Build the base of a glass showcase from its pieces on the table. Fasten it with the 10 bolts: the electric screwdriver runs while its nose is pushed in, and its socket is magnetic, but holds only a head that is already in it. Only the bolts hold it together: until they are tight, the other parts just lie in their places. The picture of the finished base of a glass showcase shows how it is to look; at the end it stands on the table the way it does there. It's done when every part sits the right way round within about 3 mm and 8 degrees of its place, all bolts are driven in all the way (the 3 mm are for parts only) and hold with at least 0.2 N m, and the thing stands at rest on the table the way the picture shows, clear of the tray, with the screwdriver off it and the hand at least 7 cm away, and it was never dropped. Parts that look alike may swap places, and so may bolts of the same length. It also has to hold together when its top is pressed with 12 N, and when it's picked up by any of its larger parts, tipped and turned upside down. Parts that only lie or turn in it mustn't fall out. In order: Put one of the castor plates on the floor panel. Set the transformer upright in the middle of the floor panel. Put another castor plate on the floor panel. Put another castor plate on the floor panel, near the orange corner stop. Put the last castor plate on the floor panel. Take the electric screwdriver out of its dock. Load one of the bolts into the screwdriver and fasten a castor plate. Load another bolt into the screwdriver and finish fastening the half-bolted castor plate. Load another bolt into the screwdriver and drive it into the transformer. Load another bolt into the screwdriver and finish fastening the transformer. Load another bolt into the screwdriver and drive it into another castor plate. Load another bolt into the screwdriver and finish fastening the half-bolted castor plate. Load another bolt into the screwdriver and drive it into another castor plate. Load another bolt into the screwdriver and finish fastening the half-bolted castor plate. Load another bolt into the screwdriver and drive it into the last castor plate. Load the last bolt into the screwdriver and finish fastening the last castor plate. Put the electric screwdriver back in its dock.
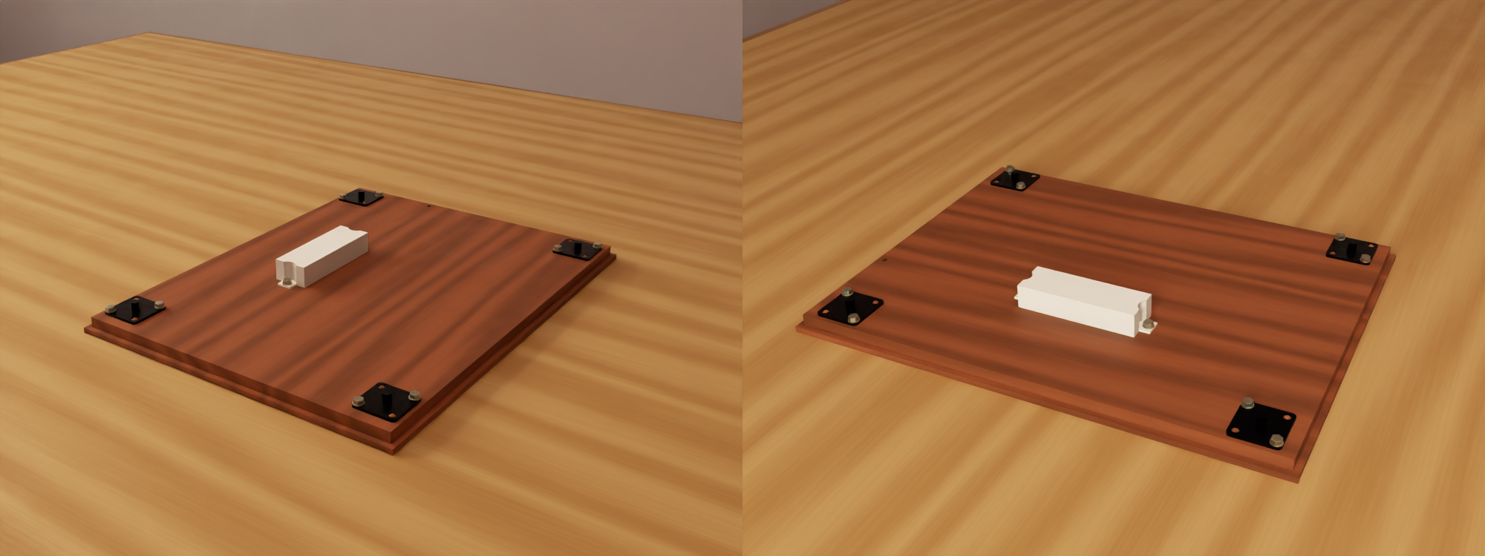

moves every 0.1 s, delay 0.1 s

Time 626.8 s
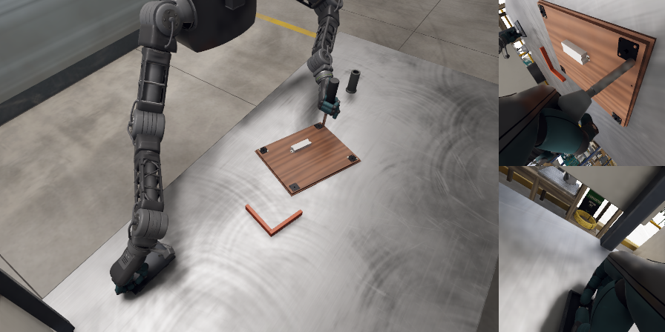C550 R418742341500600499424500435000t517537606i519556607m506544574r490540566e418690447 L582712486574525437568468566000t537435602i520465572m505466571r491470567e581673619

Rt500503500i500497501
Rt500503500i500497501 Lt497493496
Rt500503500
Rt501501499i500500501
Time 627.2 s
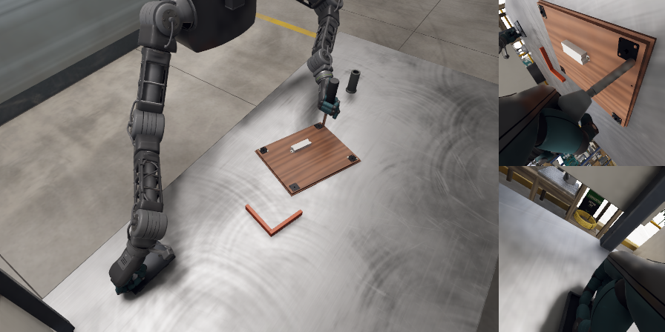C550 R418742340500600499424500435000t517540607i519552607m506544574r490540566e418690447 L582712486574526437568468566000t537435602i520465572m505466571r491470567e581672619

Rt501504497i500498499m500500498r500500498
Rt501506496i501496498m500500497r500500497
Rt501505497m500500497r500500497
Rm500500497r500500497
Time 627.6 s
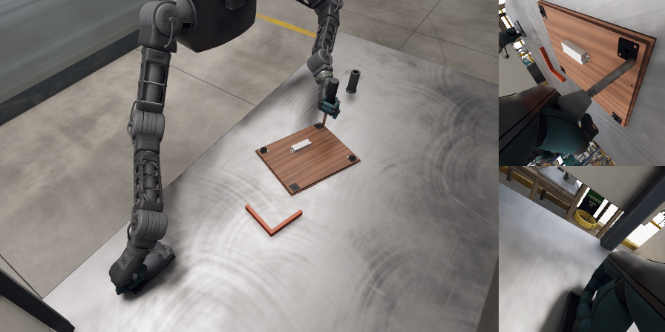C550 R418742340500600500424500435000t518541606i519552606m506544572r490540564e418690447 L582712486574526437568468566000t537435602i520465572m505466571r491470567e581672619

R501503503m500500497r500500497 Lr499488481
R501500503i500496499m500500497r500500497 Lm501490483
R501496502m500500497r500500497
R500493501m500500497r500501497
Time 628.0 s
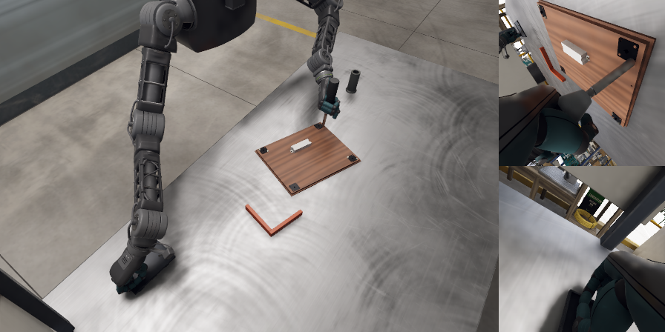C550 R418742341501600500424500435000t518541605i519552606m507544569r490540560e418690447 L582712487574526437568468566000t537435602i520465572m505466571r491470568e581673619

R499491500m500500497
R499492501m500500497r500501498
R499495501r500501499
Rm500501498r500501499
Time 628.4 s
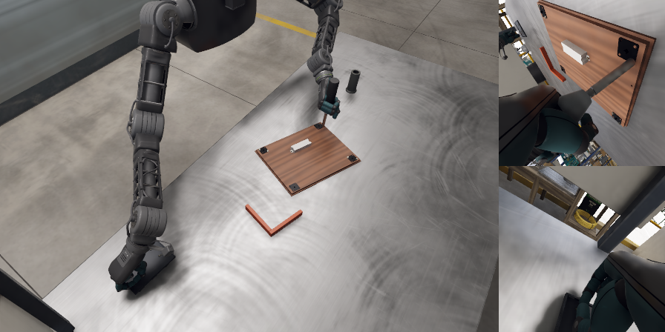C550 R418738341501600500424501435000t518541606i519552607m507544564r490542557e417690447 L582712487574525437568468567000t537435602i520465572m505466571r491470568e581673619

Rr500501499
R499500500
hold
Lr500488481
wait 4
Lt496494495
hold
hold
Lt497494497
hold
hold
hold
Lt497494497
hold
hold
Lt497494497
R499499501 Lm501490482
R498496501
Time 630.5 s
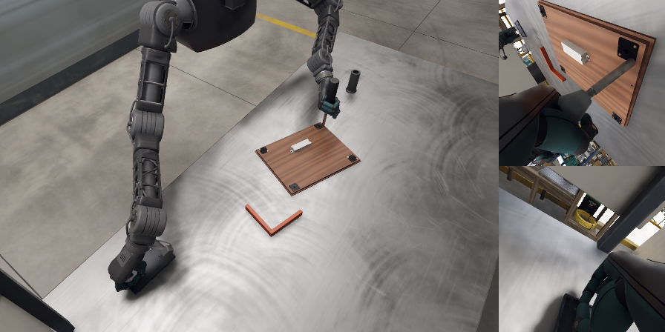C550 R418738341501600500424501435000t518541606i519552607m507545563r490543556e417690447 L582712487574525437568468567000t536435602i520465572m506466571r491470568e581673619

R498495503t500504498i500498499m500500501r500500501 Lr499488480
R498495505t500501499i500499500m500500504r500499505
R499497508500499500500t500494501i499508501m500500506r500498508e491504506 Lt498494496
R498499509500498500500t500495501i499507501m500499506r500500507
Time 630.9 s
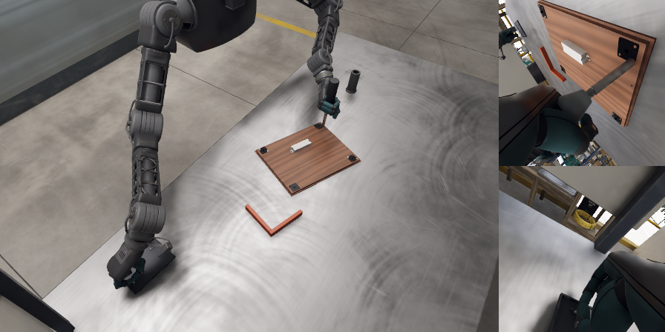C550 R418736343501600500424501434000t517540606i519552607m507545565r490542559e416690448 L582712487574525437568468567000t537435602i520465572m506466571r491470567e581673619

R497502509500498500500t500492502i499509501r500499505 Li501491485
R498505508500498500500t500494501m500500502r500499503
R499504506t500496500m500500502
R498502503m499500504 Li502491485
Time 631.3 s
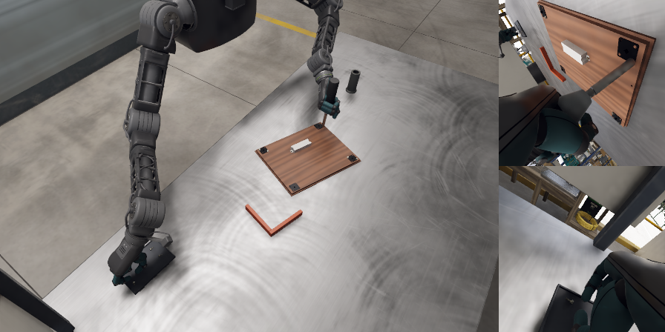C550 R417737346501600500426501432006t517532607i518562608m507544570r490540566e413693451 L582712487574525437568468567000t537435601i519465572m506466571r491470567e581673619

hold
Rm500500502
hold
Lt497494497r499488481
Lm500490482
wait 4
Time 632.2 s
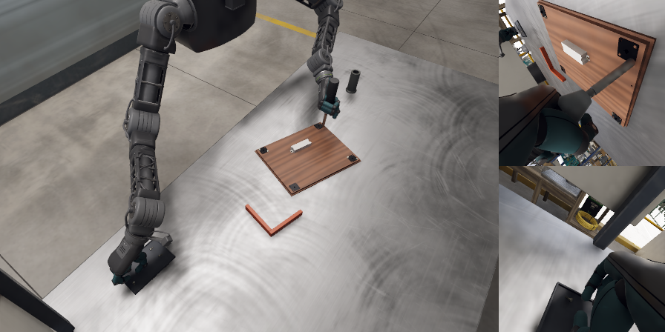C550 R417737346501600500426501432007t517531607i518563608m506544574r490540566e412693452 L582712487574525437568468567000t537435602i520465572m505466571r491470568e581673619

hold
hold
hold
hold
hold
hold
Lr500488481
hold
Lm501490483
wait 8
Li503491485
hold
hold
hold
hold
hold
hold
Lm501490482
Li502491484
R500499500
R500498500
R499498500 Lr499488480
R497499501500499500500
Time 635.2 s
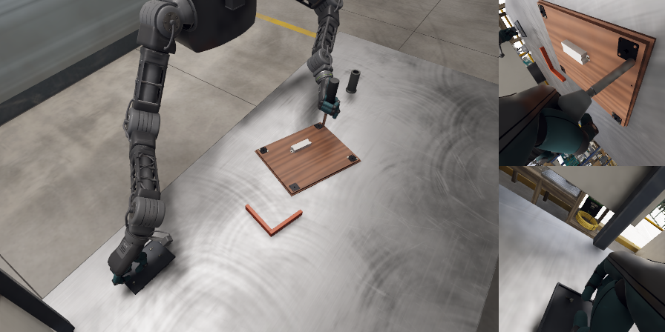C550 R417737346501600500426501432007t517531607i518563608m506544574r490540566e412693452 L582712487574525437568468567000t537435602i520465572m506466571r491470568e581673619

R497502501
R497503501
hold
R499501501
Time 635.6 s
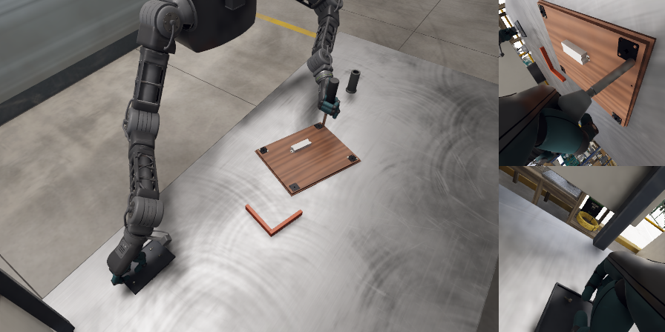C550 R416737346501600500427501432007t517531607i518563608m506544574r490540566e412693452 L582712487574525437568468567000t537435602i520465572m506466571r491470567e581673619

hold
hold
hold
hold
Lr499488481
hold
hold
hold
hold
Lm500490482
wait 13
Lm501490483r500488481
hold
hold
hold
Li501491485
hold
hold
hold
hold
hold
Rt500502500i500498500 Li502491484
R500502496t500503499i500497499r500500499
R501504491t501504498i501496498m500500497r500500497
R502506488500501501500t501505497i501495497
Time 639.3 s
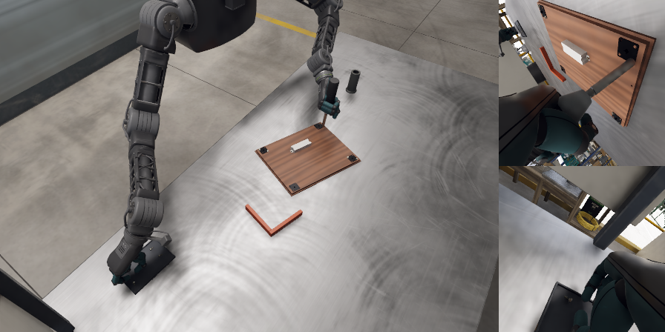C550 R416738346501600500427501432005t517533607i518561608m506544574r490540566e412693452 L582712487574525437568468567000t537435602i519465572m505466571r491470568e581673619

R502508488m500500497r500500497
R501508492t500503499m500500497r500500497
R500507497t500502500i500498500m500500497r500500497
R500506501m500500497r500500497
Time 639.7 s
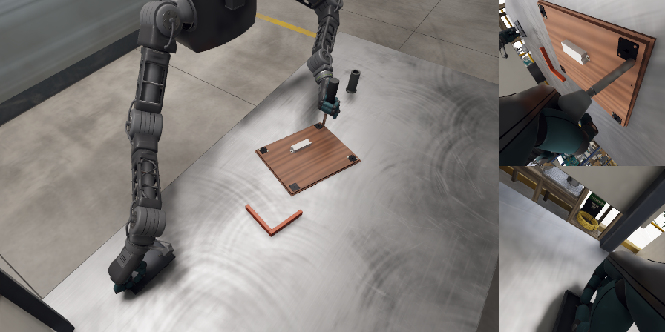C550 R417741341500600501426500432000t518538604i519557605m507544570r490540562e416690447 L582712487574525437568468567000t537435602i519465572m506466571r491470568e581673619

R500506502t499496503i499503503m500499504r500500505
Rt499496502m500498504 L500507502r499488480
Ri499505503m500499504
Ri499506503m500500502r500500502 Li503491485
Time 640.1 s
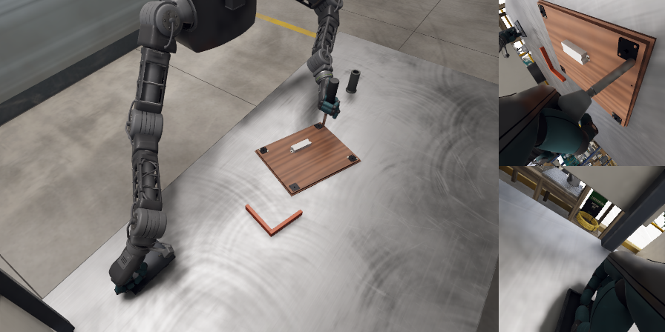C550 R417742341500600500426500432000t518536606i519555605m507542571r490540564e416690448 L582712487574525437568468567000t537435602i519465572m505466571r491470568e581673619

R499504501i499506504 L499506502
Ri498507504m500501501
Rm500501501
R499504502i498508505 Lm501490482
hold
Ri498508505
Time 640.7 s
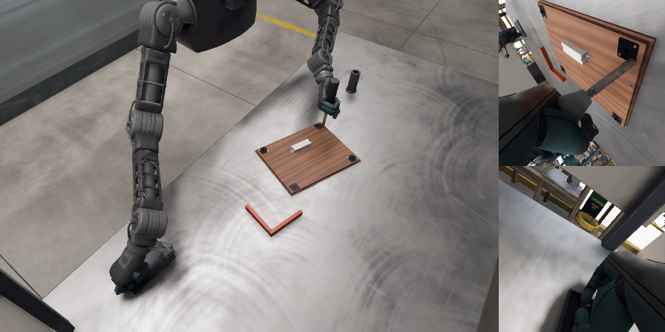C550 R418742341500600499426499432000t517535606i519557606m507543574r490540566e416691448 L582712487574526437568468567000t537435602i520465572m506466571r491470568e581673619

Ri498508505
Rt500505500i499500504
Ri500498502
Ri500497501 Li502491484r499488481
Rt500503500i500496500
Rt500503500i500496501
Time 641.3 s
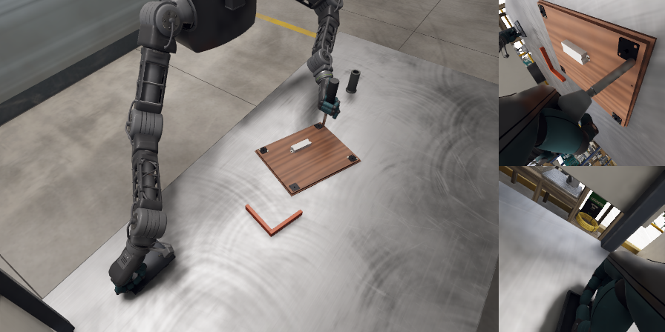C550 R417742341500600499426499432000t517539606i519555607m507543574r490540566e416690448 L582712486574526437568468566000t537435602i520465572m506466571r491470568e581673619

Rt500503500
Rt501501499i500500501 Lt497493496
Rt501504497i501497498m500500498r500500497
Rt501506496i501496498m500500497 Lm500490482
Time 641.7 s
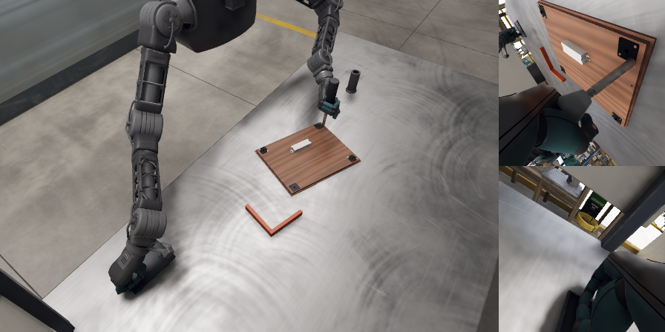C550 R417742341500600499426499432000t517540607i519552607m507543574r490540566e416690448 L582712486574526437568468566000t537435602i520465572m506466571r491470568e581673619

Rm500500497r500500497
Rm500500497r500500497
R500502503m500500497r500500497
R500499503m500500497r500500497
